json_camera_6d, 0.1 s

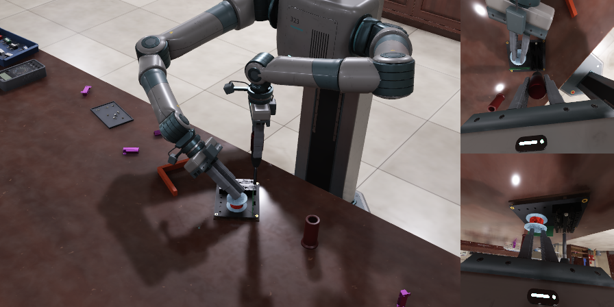R 21 111 1794, 69 71 14, 41 -53 74, 18. L 76 -14 1782, -2 80 60, -7 -60 80, 37. Base. Camera 1217, 2 -80 -60
{"right": {"position": [0.021, 0.111, 1.794], "rotation": [-0.602, 0.452, 0.658, 0.408, -0.535, 0.740], "gripper": 0.018}, "left": {"position": [0.076, -0.014, 1.782], "rotation": [-0.997, 0.023, -0.068, -0.069, -0.595, 0.800], "gripper": 0.037}, "base": [0.000, 0.000, 0.000]}

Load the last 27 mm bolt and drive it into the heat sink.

{"right": {"position": [0.021, 0.114, 1.796], "rotation": [-0.605, 0.448, 0.658, 0.407, -0.536, 0.739], "gripper": 0.018}, "left": {"position": [0.076, -0.010, 1.785], "rotation": [-0.997, 0.023, -0.068, -0.068, -0.596, 0.800], "gripper": 0.027}, "base": [0.000, 0.000, 0.000]}
